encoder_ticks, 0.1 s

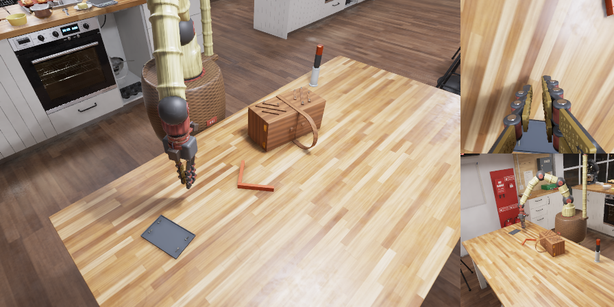R joints 37 22 34 90 1 34 28, 483 -341 860, 1 1 -100, 92 40 1, 14. Torso joints 225. Base. Camera 1090 -685 1587, -55 49 -67, 68 73 -2
2474,2297,2429,3070,2060,2437,2367,14,225,0,0,2048

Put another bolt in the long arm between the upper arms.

2519,2370,2407,2992,2050,2466,2360,14,225,0,0,2048
